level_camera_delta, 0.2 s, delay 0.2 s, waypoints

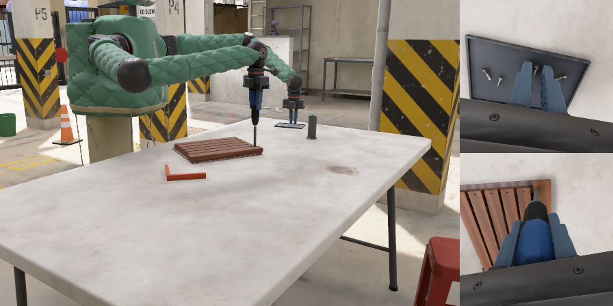R 101 273 1685, 0 100 0, 57 0 -82, 31. L 340 447 2247, 0 100 0, 92 0 -39, 12. Base. Camera 470, 0 27 96, 100 0 0

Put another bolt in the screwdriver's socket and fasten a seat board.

R500505499501501499469 L496493488500500501505 B500501500
